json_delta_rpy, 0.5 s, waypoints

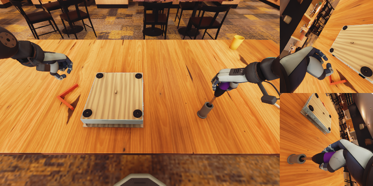R 458 -313 194, 20 -11 -97, 53 85 2, 21, tips 3 14 103, 18 48 106, 4 46 106, -11 40 102. L 471 268 251, 0 0 -100, -96 26 0, 4, tips 14 -28 90, 15 -52 92, 6 -37 62, -8 -34 55. Base. Head 0 50. Camera 130 -2 557, 64 0 -77, 0 -100 0

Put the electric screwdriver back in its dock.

{"right": {"position": {"x": 0.3, "y": -0.2, "z": -54.7}, "rotation": {"roll": -0.1, "pitch": 0.7, "yaw": 0.0}, "grip": 0.08, "thumb": {"thumb_x": 4.4, "thumb_y": 20.5, "thumb_z": -3.7}, "index": {"index_x": -1.5, "index_y": -13.3, "index_z": -5.1}, "middle": {"middle_x": 0.3, "middle_y": -7.2, "middle_z": -3.8}, "ring": {"ring_x": 0.0, "ring_y": 0.4, "ring_z": 0.0}}, "left": {"position": {"x": -0.2, "y": 0.1, "z": 0.0}, "rotation": {"roll": -0.1, "pitch": 0.0, "yaw": 0.0}, "thumb": {"thumb_x": -0.2, "thumb_y": -0.8, "thumb_z": 0.1}, "middle": {"middle_x": 0.0, "middle_y": 0.0, "middle_z": 0.1}, "ring": {"ring_x": 0.0, "ring_y": 0.0, "ring_z": 0.1}}, "base": {"forward": 0.4, "left": 0.3, "turn_left": 0.0}}
